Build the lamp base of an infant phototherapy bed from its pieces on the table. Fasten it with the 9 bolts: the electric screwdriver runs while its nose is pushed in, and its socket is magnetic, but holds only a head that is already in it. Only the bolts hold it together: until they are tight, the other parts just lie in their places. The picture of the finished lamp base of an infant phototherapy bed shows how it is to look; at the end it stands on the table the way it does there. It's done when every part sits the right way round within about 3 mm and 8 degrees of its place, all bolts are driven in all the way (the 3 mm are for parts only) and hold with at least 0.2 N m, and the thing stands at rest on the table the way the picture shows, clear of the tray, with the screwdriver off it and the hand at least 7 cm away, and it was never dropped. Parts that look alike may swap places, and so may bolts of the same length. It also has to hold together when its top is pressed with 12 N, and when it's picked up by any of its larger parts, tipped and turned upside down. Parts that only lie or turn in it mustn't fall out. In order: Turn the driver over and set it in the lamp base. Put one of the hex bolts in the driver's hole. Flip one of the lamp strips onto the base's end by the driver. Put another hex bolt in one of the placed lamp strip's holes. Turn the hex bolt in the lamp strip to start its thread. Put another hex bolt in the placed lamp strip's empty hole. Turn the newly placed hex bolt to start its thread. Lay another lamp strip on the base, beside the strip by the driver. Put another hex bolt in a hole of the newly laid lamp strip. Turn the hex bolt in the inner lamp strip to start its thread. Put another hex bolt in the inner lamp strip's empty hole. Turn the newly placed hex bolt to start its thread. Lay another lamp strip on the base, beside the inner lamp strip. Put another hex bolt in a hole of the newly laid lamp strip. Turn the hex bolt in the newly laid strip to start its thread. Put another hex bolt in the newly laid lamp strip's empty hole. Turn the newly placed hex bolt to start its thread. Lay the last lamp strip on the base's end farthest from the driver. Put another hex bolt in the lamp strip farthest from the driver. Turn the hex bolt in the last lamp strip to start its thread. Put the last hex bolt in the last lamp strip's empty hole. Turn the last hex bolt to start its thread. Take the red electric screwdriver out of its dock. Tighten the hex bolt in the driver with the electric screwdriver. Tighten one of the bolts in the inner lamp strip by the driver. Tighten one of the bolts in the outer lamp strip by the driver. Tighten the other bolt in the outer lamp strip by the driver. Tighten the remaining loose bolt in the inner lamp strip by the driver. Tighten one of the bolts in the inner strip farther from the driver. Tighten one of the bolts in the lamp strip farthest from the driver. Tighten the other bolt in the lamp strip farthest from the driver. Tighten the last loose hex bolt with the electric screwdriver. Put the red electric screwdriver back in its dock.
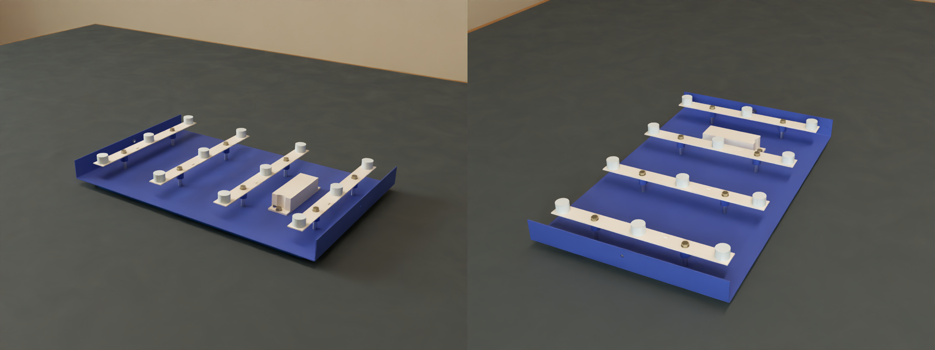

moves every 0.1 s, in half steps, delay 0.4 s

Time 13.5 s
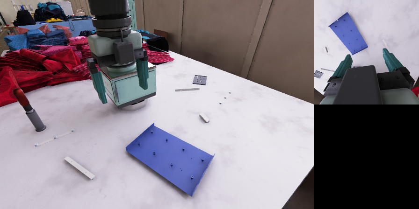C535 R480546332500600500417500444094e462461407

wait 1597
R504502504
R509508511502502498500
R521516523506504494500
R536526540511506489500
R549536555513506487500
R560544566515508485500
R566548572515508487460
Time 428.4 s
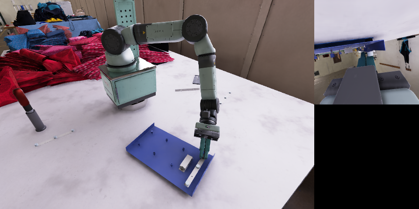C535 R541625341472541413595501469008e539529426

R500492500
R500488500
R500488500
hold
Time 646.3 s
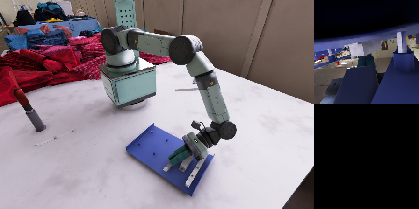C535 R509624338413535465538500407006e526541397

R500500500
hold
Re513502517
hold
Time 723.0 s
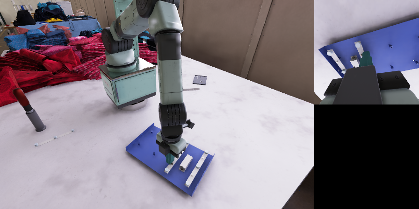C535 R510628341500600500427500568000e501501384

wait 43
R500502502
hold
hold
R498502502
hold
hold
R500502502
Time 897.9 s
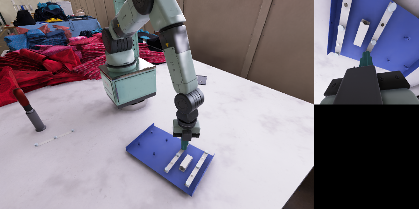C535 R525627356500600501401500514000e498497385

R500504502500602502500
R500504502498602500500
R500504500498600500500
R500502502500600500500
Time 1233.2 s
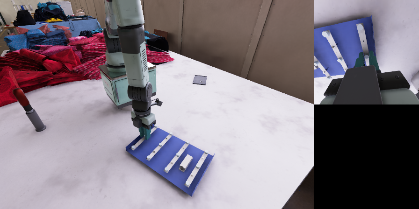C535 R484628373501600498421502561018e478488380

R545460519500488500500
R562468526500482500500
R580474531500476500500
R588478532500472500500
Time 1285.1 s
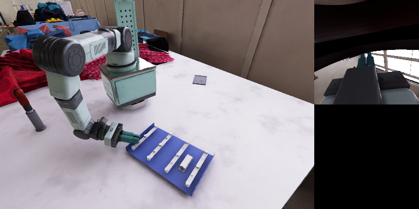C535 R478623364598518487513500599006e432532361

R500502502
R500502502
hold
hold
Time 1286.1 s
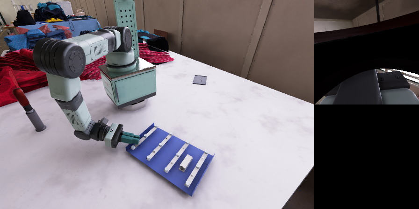C535 R478624364598518487513500599006e432533361

hold
hold
hold
hold
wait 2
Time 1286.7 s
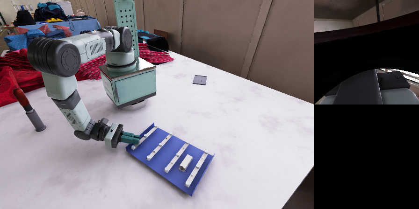C535 R478624364598518487513500599006e427533362

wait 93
R500502500
hold
R500502502
R500504502
hold
hold
R502502500
R502502498
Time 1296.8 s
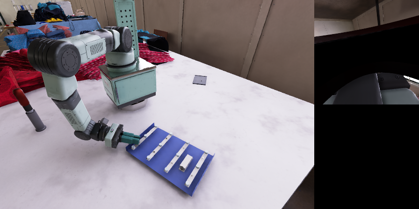C535 R478624364598518487513500599006e427533362

hold
R500504496
R498504498
R498502498
R496502500
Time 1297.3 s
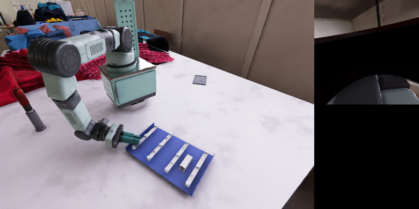C535 R479624364598518487513500599006e427533362

hold
R498504502
hold
R500502502
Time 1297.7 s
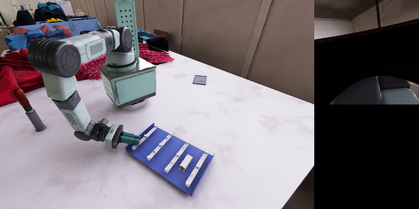C535 R479624364598517487513500599006e427533362

hold
hold
R500502500500500502505
hold
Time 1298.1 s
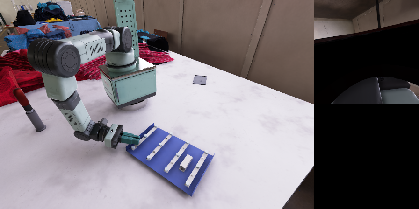C535 R478624364598518487513500599006e427533362

hold
hold
R500496500
R500490500
R500486500
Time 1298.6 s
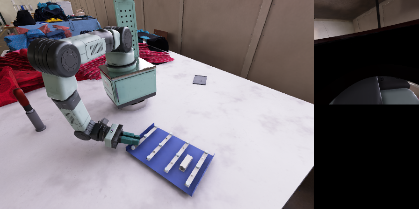C535 R478625364597518487513500599011e427533362

R500482500
R500484502
hold
R500498500
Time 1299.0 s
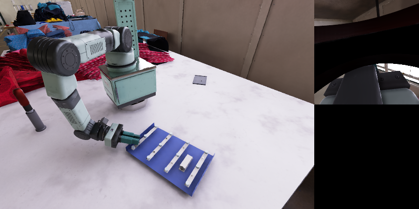C535 R478623364597519487513500599011e427531362

hold
hold
Re412498531
hold
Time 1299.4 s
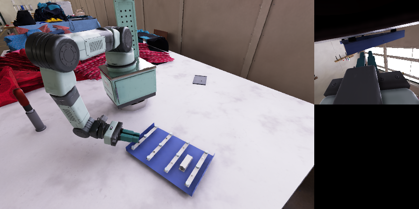C535 R478621364597519487513500599011e427529362

hold
hold
hold
R500500500
hold
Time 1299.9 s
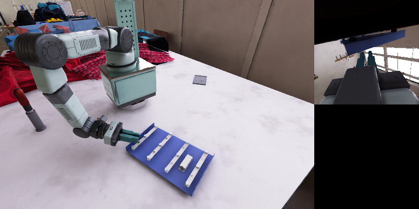C535 R479621364597518487513500599011e416529366

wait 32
R500498500
R500498500498498504500
R500498502491492513500
R502498502483486523500
R502500504474476532500
R502504504467468540503
R502506504463462544500
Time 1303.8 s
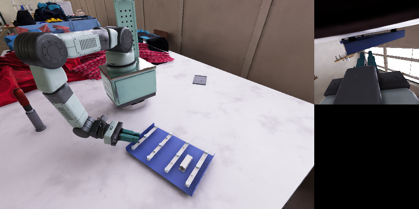C535 R478621364597519487513501599011e417528366

R500508504463458546500
R498508504463452544500
R496506504465448540500
R496504504468446536500
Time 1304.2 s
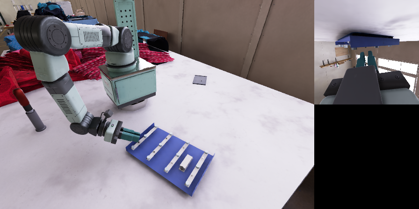C535 R479621365591541499492522597014e428513366

R496504504470444534500
R496504504472440532500
R496502504474438528500
R496502504478436527500
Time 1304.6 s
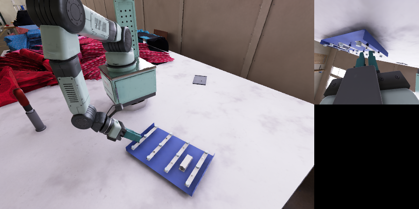C535 R478622366575565511457536582014e439503367

R496502502480436525500
R496500502485434523500
R494500502487432523500
R494500502491432521500e587498525
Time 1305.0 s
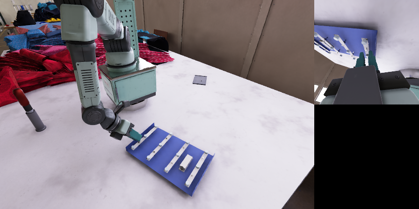C535 R477623366551583522420536548014e455495371

R494498500493432518500
R496498502495430514500
R496498500493428510500
R498498498494428502500
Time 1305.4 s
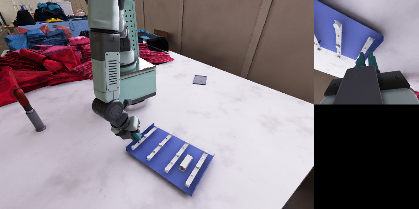C535 R476623367524592530403525501014e471492375

R500498496492430494500
R504498496491432485500
R504498496491430481500
R504500496489430481500
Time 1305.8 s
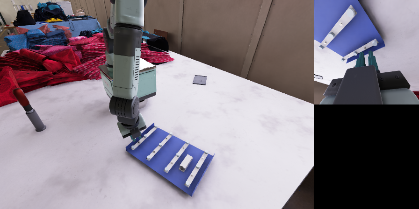C535 R475623367499595530413514453014e484492380

R506500494487432483500
R506500494483434485500
R506500494481436487500
R504502496483444489500
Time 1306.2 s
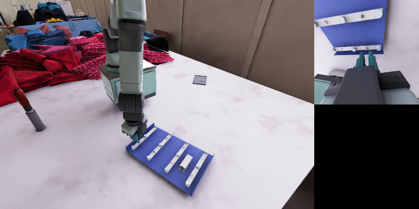C535 R476622366494597522448516416014e482489381

R504506496484452493500
R502508496490468495500
R502510498494480498500
hold
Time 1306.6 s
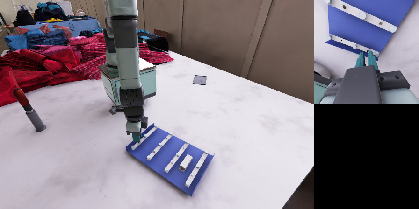C535 R477623365498600507500507400014e474485381

R500502500498498500500
R500500500
hold
hold
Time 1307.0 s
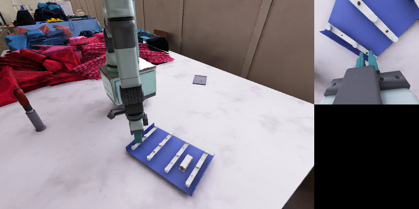C535 R478624364500600501520501402014e473486380

hold
hold
hold
hold
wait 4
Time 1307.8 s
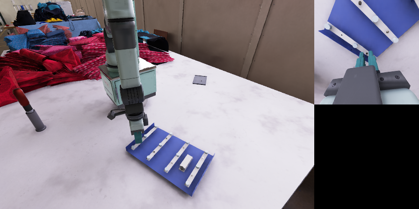C535 R478624364500600500521500402014e473486380

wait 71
R500502500500500500486
R500504500
R500506500
R500506500
R500506500
R502506500
hold
R500502500
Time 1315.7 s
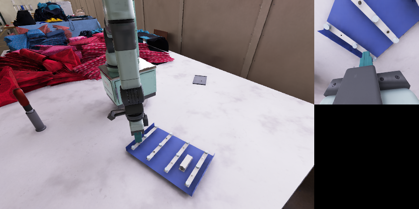C535 R478625364500600500521500402000e473486380

R498502500
hold
hold
hold
hold
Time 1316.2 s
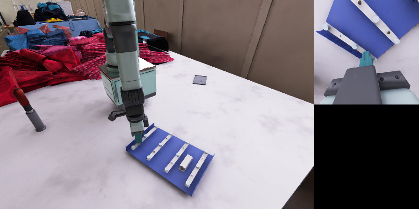C535 R478626364500600500521500402000e474487379

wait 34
R500502500
R500504500500512500500
R500504500500548500500
R500504500500582500500
R500504500500598500500
R500504500500600500500
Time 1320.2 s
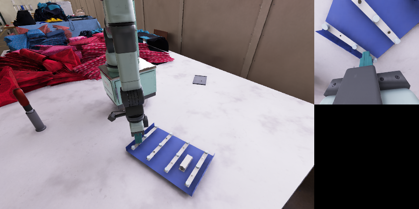C535 R478627364500600500519500402000e473488379

R500502500500600500500
R500504500500600500500
R500504500502602500500
R502504500502602500500
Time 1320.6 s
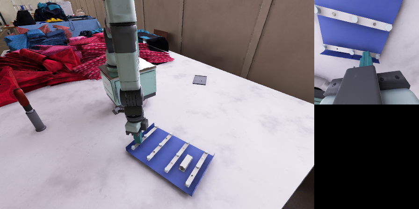C535 R478627364500600500466500406000e475488379

R500502500500604500500
R500504500500600500500
R500504500500600500500
R500504500500600500500
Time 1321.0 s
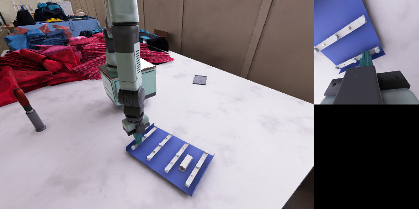C535 R478627364500600500413500451000e477488380

R500502500500602500500
R500502500500600500500
R500504500500600500500
R500504500502600502500
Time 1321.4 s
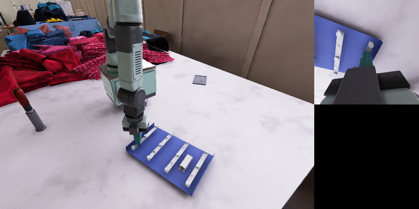C535 R478627364500600500402500521000e480488381

R500504502502600500500
R500502500500600500500
R498502502500602502500
R500502500500602502500
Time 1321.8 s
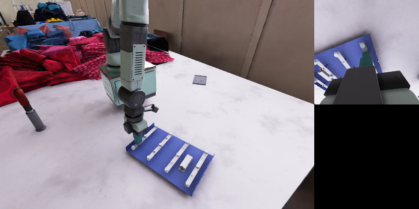C535 R478627364500600500440500580000e485489382

R500504500500600500500
R500504502500600500500
R500502502500600500500
R500502502500602502500
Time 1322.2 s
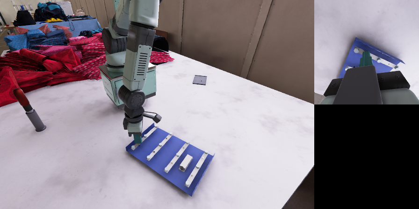C535 R477627364500600501507499600000e493491385

R500502502502600502500
R500504502502598500500
R500504500500600500500
R500502502500600500500
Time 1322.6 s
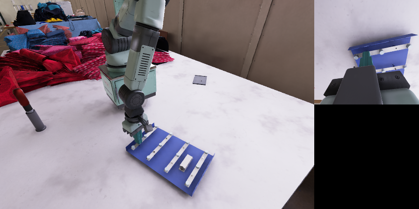C535 R477627364500600500577500564000e499493388

R500502502500600502500
R500502502500602502500
R502502500500580500500
R500502500502544500500
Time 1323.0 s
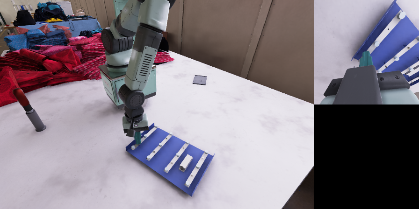C535 R477627364500600500600500508000e501494389

hold
R500502500500500500500
hold
hold
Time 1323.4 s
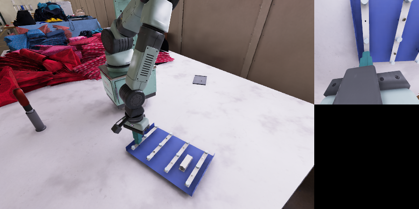C535 R477627364500600500585500447000e504495390

Re485494491
hold
hold
hold
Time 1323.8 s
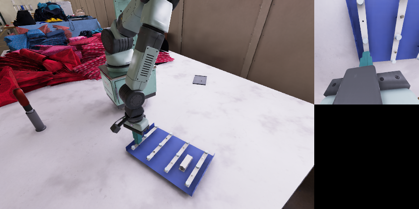C535 R477627364500600500584500445000e504495390

hold
hold
hold
hold
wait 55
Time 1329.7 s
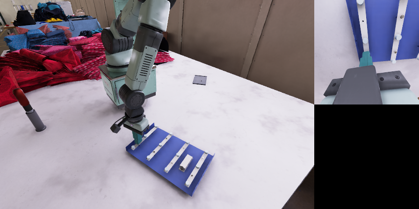C535 R477627364500600500584500445000e502494389

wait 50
R500500502
R500494502500500500500
R502484500
R502472500
R508462504
R521456511498500496500
R543460521498500494500
R564470530497500492500
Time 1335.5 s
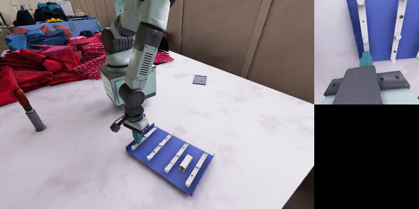C535 R477625364500600500584500445000e502493390

R584480541495500488500
R595490546495500486500
R597496550495500488500
R597496556495500488500e527486550
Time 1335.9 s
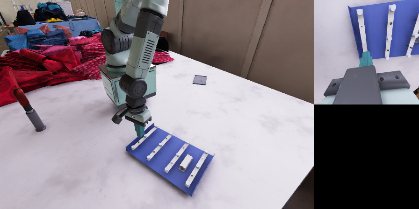C535 R482617366503600499583497445000e502486397

R593494558495500488524
R594494560495498488500
R592498560495500490500
R592498562497500490500
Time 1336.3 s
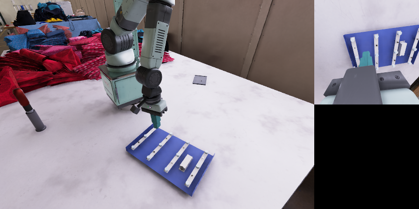C535 R500614376511599496583488445000e504480406

R590498564497500492500
R586496568497498492500e533502576
R582498571494492494500
R581500575494484496500
